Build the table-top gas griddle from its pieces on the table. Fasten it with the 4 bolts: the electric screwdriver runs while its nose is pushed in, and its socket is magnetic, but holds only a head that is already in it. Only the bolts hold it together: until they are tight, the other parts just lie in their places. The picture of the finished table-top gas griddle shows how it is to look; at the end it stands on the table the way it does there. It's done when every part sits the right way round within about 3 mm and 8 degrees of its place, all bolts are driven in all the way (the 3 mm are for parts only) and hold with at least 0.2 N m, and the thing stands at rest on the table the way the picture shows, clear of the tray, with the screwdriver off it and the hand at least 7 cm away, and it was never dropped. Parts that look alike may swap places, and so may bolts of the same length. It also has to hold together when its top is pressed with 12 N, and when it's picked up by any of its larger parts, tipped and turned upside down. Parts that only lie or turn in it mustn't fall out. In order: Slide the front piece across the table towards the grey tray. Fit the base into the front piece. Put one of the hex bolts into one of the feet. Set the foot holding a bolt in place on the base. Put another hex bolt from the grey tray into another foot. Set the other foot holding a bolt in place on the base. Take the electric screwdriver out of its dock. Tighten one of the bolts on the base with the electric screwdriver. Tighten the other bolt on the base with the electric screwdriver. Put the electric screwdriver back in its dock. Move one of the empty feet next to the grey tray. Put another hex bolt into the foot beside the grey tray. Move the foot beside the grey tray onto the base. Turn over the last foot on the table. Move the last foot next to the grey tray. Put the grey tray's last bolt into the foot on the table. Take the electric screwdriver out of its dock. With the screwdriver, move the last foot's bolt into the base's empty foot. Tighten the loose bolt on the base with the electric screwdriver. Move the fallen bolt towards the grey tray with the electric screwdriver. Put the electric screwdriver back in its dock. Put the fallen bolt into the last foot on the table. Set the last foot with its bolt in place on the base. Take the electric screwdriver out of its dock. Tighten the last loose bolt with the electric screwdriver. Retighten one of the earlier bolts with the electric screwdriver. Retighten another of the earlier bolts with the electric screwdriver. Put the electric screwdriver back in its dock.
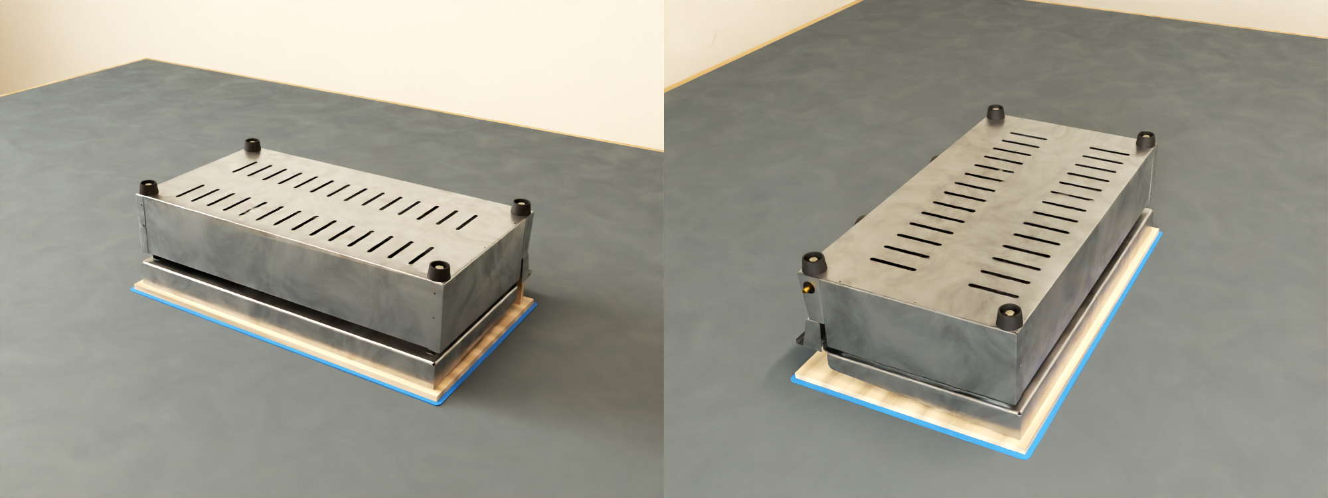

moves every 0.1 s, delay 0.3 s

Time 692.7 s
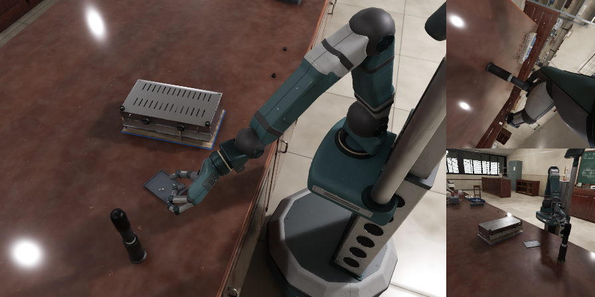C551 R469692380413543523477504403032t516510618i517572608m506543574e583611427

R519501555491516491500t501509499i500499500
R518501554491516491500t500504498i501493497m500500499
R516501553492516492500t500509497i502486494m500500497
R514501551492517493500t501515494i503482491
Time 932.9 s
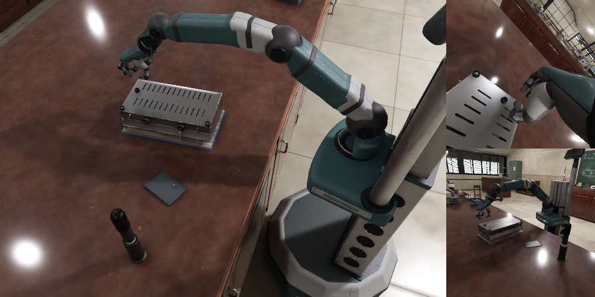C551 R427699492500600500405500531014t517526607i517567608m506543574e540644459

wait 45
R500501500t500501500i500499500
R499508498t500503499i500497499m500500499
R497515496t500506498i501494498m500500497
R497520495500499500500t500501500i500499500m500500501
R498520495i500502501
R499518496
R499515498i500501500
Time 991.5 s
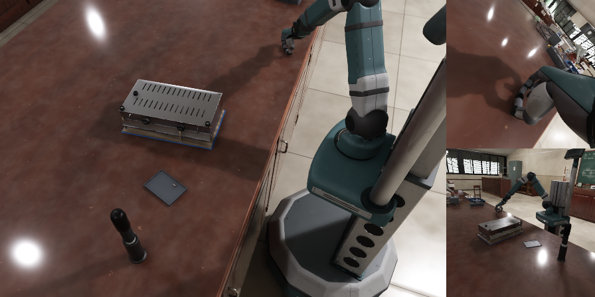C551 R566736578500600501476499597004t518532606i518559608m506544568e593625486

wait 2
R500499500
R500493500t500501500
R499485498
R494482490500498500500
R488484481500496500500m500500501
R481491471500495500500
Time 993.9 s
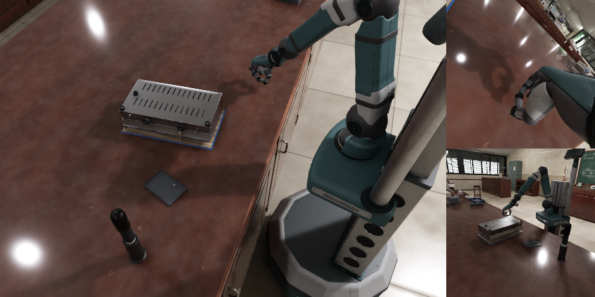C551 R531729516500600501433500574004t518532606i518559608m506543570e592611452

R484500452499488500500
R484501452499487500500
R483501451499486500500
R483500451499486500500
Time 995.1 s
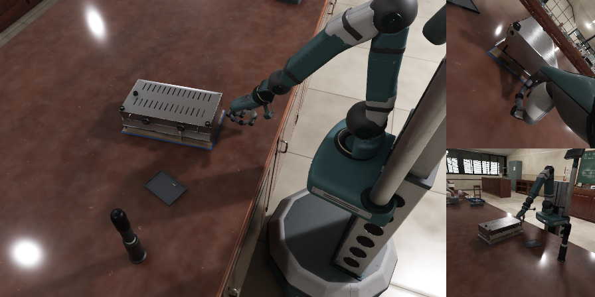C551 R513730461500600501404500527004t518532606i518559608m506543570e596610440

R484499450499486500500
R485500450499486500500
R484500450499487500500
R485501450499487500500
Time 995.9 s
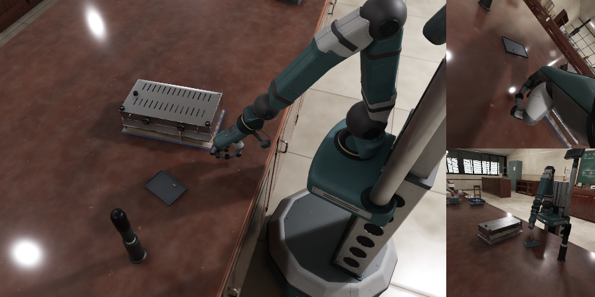C551 R501729425500600501400501491004t518532606i518559608m506543570e587611436

R485501450499490500500
R486500450499490500500
R486499451499491500500
R486500451499491500500
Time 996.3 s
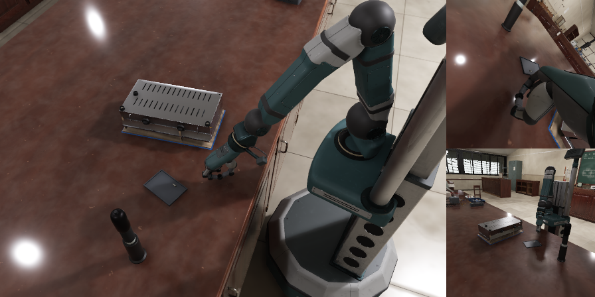C551 R495730404500600501404500473004t518532606i518559608m506543570e580613431

R487501453499492500500
R490505463499494501500
R493510475499496501500
R496513487
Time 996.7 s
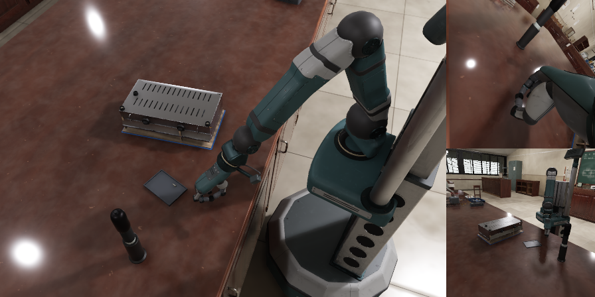C551 R489730385501600500408501461004t518532606i518559608m506543570e573617424

R499512495500499500500
R500507498
hold
hold
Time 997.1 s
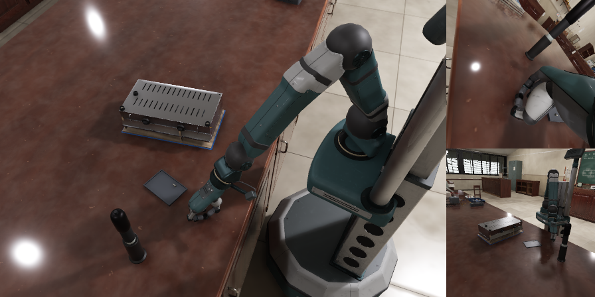C551 R487735378500600500409500458004t518532606i518559608m506543570e568620420

hold
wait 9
Ri500499500
Ri500499500
Rt500498500i500502500
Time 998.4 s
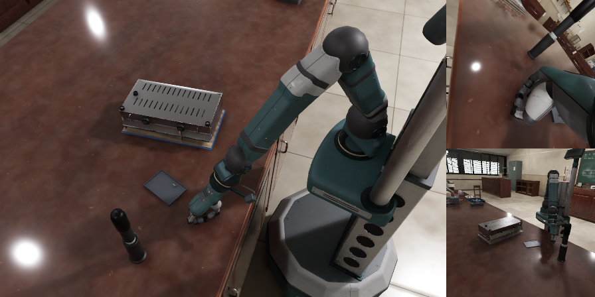C551 R487735378500600500409500458004t518532606i518559608m506543570e568620420

Rt500495501i500504499
Rt499492501i499508499m500500501
Rt500496500i499507500m500500502
Rm500500503
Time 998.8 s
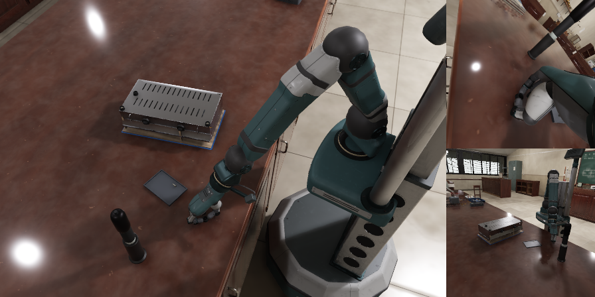C551 R487735378500600500409500458008t518530606i518561607m506543570e568620420

Rt500501500m500500503
hold
hold
R500499501m500500501
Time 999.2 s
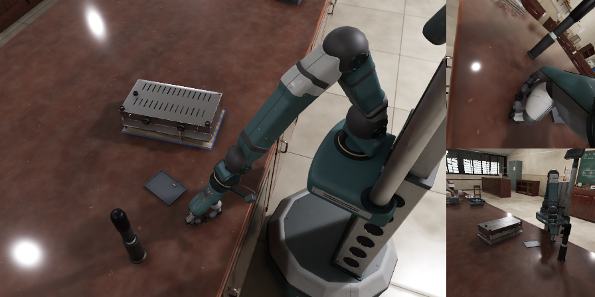C551 R487735378500600500409500458015t517526607i517568607m506543573e568620420

R499497501
R499494500
R499491500
R500488500
R500485500
R500485499
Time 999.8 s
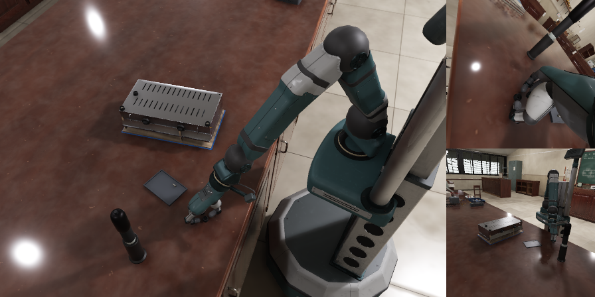C551 R487734378500600500409500458015t517526607i517568607m506543574e569619420

R500486499
R500490500
hold
hold
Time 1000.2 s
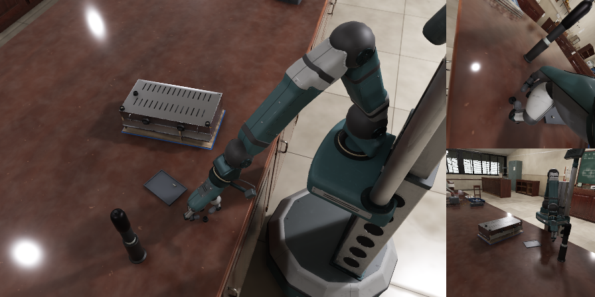C551 R487727378500600500409500458015t517526607i517568607m506543574e572617422

hold
hold
hold
hold
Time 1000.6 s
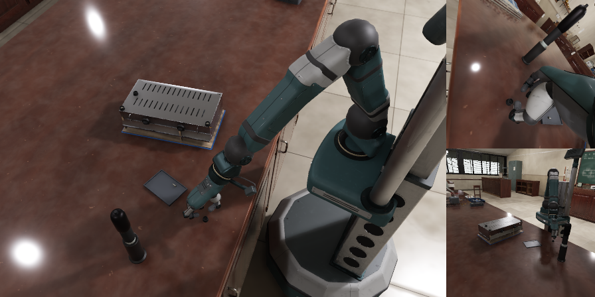C551 R487726378500600500409500458015t517526607i517568607m506543574e573617422

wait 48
R498500504500502500500t500497500i500503500
R492500512499505500500
R485500520498508500500t499494500i499506500
R480501526497511499500t499495500
R478502529497512499500t499493501i499507501
R477501530497512500500
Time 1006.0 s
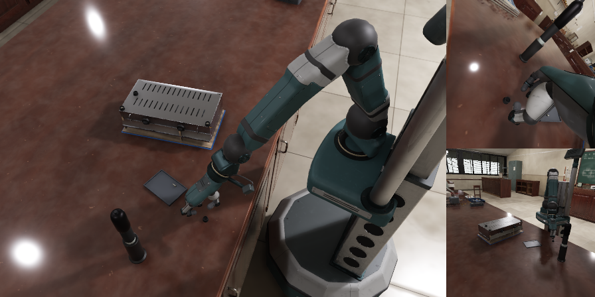C551 R483726383500600498406500465022t517521607i517573608m506543574e571617423

R478501530497511500500t499494504i499507506
R479501530497511500500t499494505i499505506
R480501531497511500500t499495506i499506508
R479501530497511500500t500494509i500505507
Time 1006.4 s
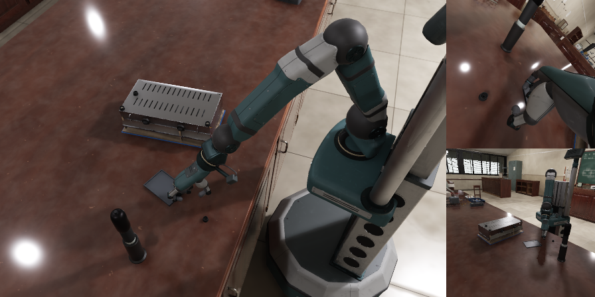C551 R473727395501600493402499481033t516514610i515581612m506543574e567619426

R480501528497511500500t500495508i500505508
R482501524497509500500t500496508i500503506
R487501519498506500500
Rt500499502
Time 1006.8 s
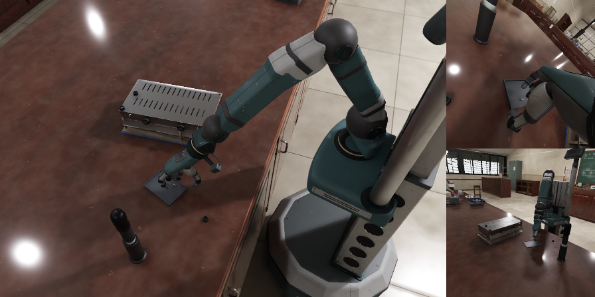C551 R466727404500599489400499495043t515507619i515588621m506543574e563621429

R498500504500501501500t500499500
hold
R500500501500500500500t500499500
hold
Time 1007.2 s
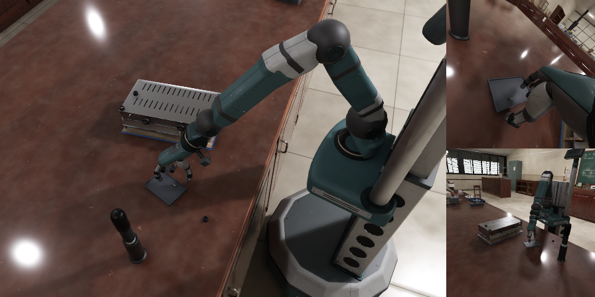C551 R463728409499599487400499501046t515505623i515589624m506543574e561622430

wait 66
R499499499501499501500
R494498497503496503500
R490497494505492504500
R487496492507489506500
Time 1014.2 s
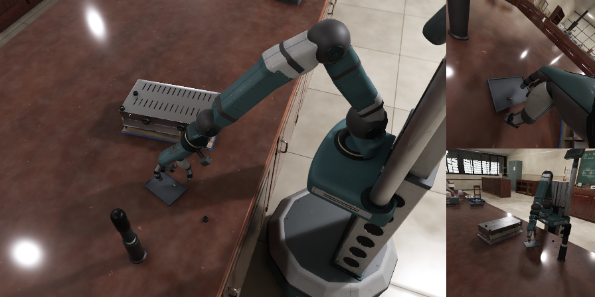C551 R462727409498599488400498499047t515505623i515589624m506543574e561622430

R486497491507489507500
R489502493505492505500
R493507495503495503500
R495508496
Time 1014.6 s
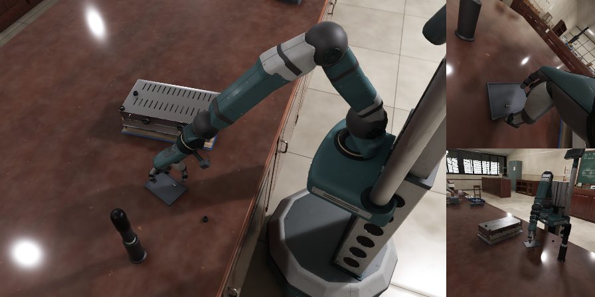C551 R457726406492600496401492486047t515505623i515589624m506543574e559623429

R496506496
R497504495500499500500t498500500
R497502495t500499500
R497500496t499500500
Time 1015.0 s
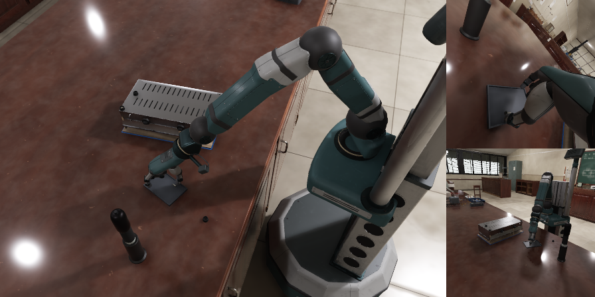C551 R455729405490599498402490481047t515504623i515589624m506543574e556625428

R497500496
R498500497
R499500498
R499500499500499500500
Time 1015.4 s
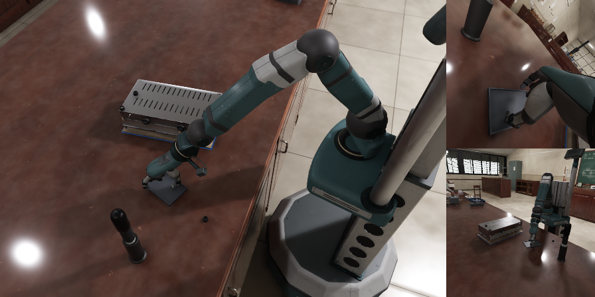C551 R453729403490599498402490480047t514504623i515589624m506543574e555626427

R499498499t502503498i500495493
R501494501500501500500t502509490i501488483
R503491504498503499500t502511484
R507494508496506497500t501510487i502491492
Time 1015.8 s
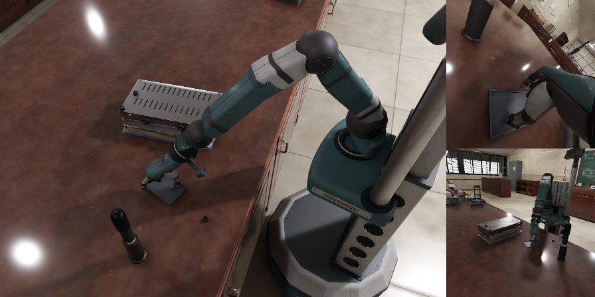C551 R453729402490599498403490480045t514505623i515587622m506543574e554627427

R510499511495509495500t501509493i502491499
R512502514494510494500t501509498i502488500
R511501514495510494500t501511499i501492500
R510501512495509494500i500494499
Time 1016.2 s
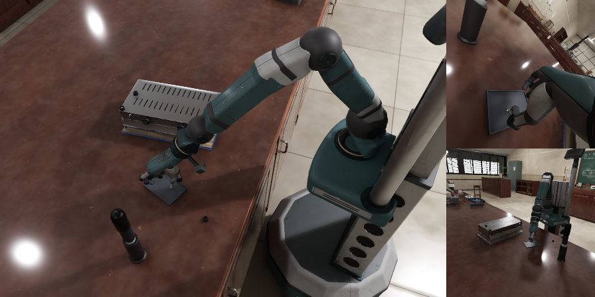C551 R456727405494600494401493488025t516518607i517572608m506543574e557625428

R507501509496507496500t501506500i500497500
Rt500499500i500499500
R501500502t499501498i501493497m500500498
Rt500509495i502486493m500500497
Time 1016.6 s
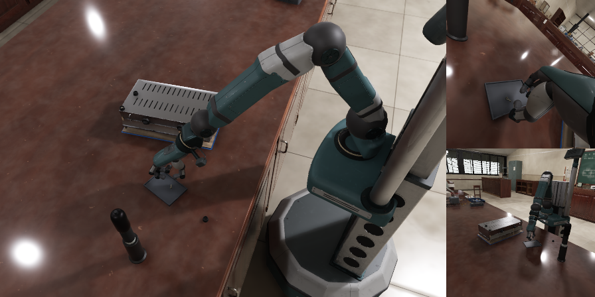C551 R460728409500599487400500502008t518530607i518563608m506543574e559623430

Rt501515492i503484491m500500497
Rt502511495i502493496m500500497
Rt500495504i498512506m500500502
Rt500493505m500500504
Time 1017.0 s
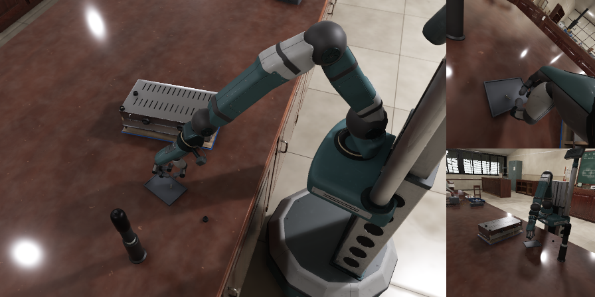C551 R460728410500599487400500502000t518538602i521550602m506543571e559623430

hold
hold
hold
hold
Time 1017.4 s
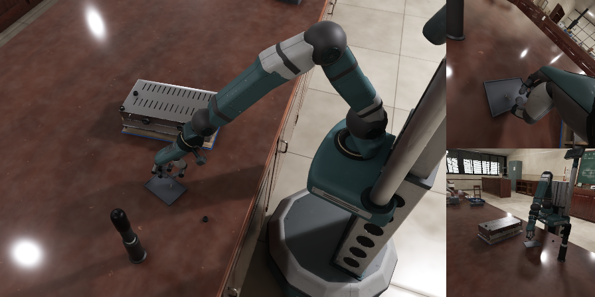C551 R460728410500599487400500502005t518533606i518561607m506543574e559623430

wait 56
Rt500501500i500499500
R500503497500499499500t500502499i500498499
R499507493501497499500t501507497i501494497m500500497
R498511490502496500500t501512495i502490495
R498512490502496500500t501512494i502489495m500500497
R499512493501497500500t501508496i501493497m500500497
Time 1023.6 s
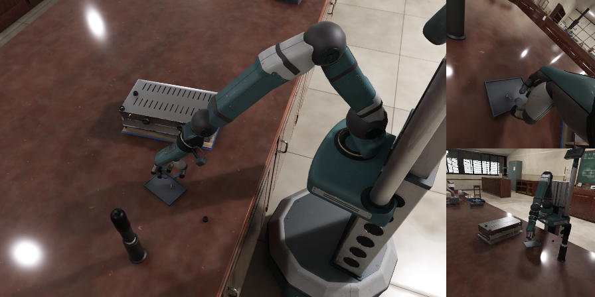C551 R460730408501599488400501499000t518536605i519558606m507543573e558624430

R500510496t499493503i498506504m500500503
R500507499m500500502
Rt499493503m500500502
Rt499496503m500500501
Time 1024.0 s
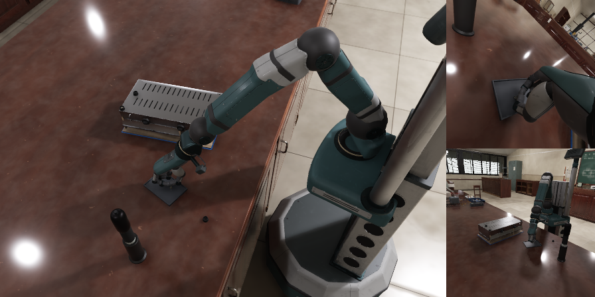C551 R460734405501599490400501496000t519541603i519554604m507543571e555626428

Rt500496503
Rt500498502
hold
R501500500t500501500
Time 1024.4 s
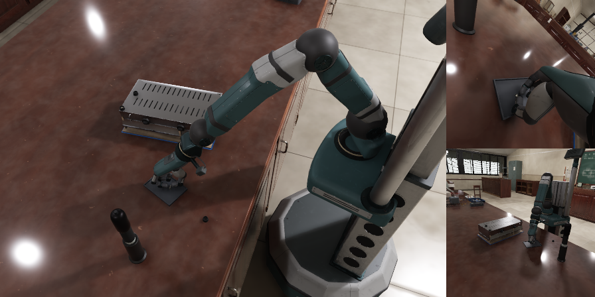C551 R459735405501599490400501496002t518534606i518559607m507543574e554626428

R500501500
R500501500
R500501500
R500502500
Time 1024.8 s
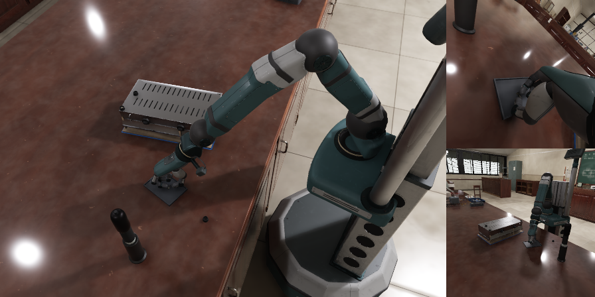C551 R460735405501599490400501496002t518534607i518559607m507543574e554626428

hold
R500501500
Rt500499500
hold
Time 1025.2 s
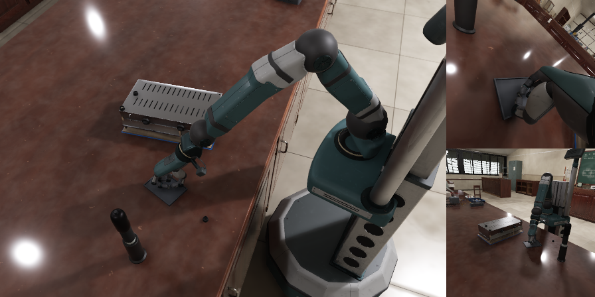C551 R459735405501599490400501496002t518535606i518559607m507543574e554627428

hold
Ri500501501
Rt500504501i501496501
hold
Rt500504500i500495500
Ri500495500
Ri500496500
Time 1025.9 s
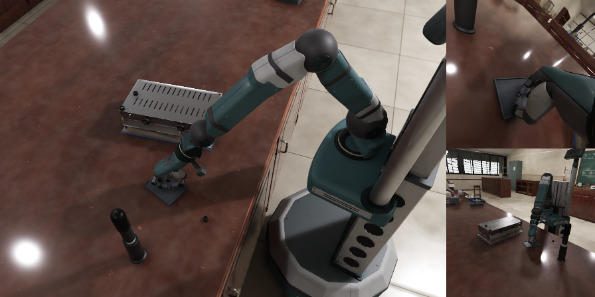C551 R459735405501599489400501496000t518536606i519557608m507543574e554627428

Rt500503500
Rt500500499i500499499
R501502500t500501498i500498498m500500498
Rm500500497
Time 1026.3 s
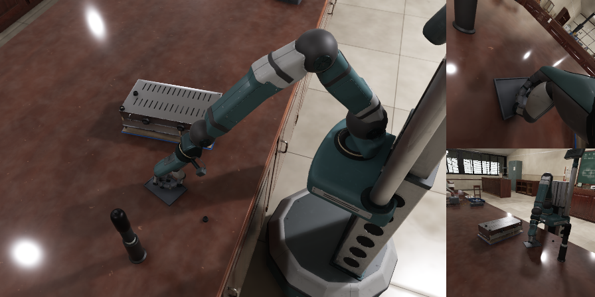C551 R459735405501599489400501496000t518539606i519552608m507543574e554627428

Rt500502499i500497499m500500497
R500501500m500500497
Rm500500497
R500500500m500500497
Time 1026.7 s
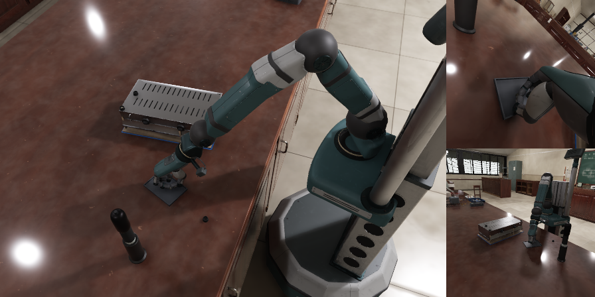C551 R460735405501599489400501496000t518539605i519552607m507543571e554627428

R500499501
R500496501m500501498
R500493501
R500491500
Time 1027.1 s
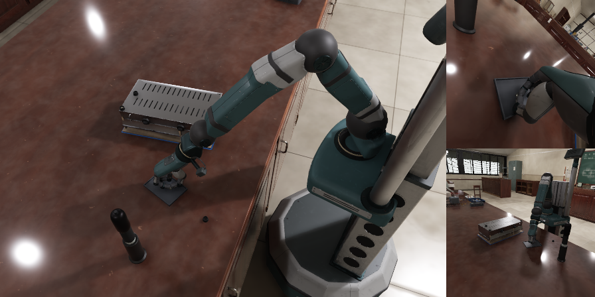C551 R460735405501599489400501496000t518538606i519552607m507543568e554627428

R499490500
R499493500
R500497500
hold
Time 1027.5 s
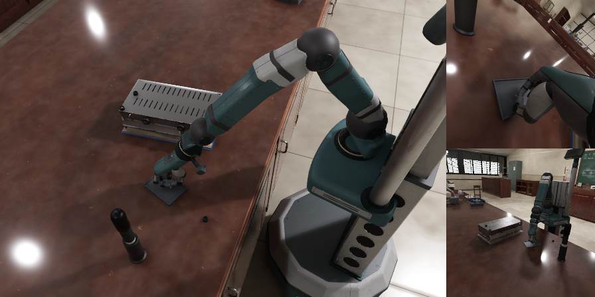C551 R460732405501599490400501496000t518539606i519552608m507544566e556625428

hold
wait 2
R502500499501499500500
R507500495503495501500
R513499491505490502500
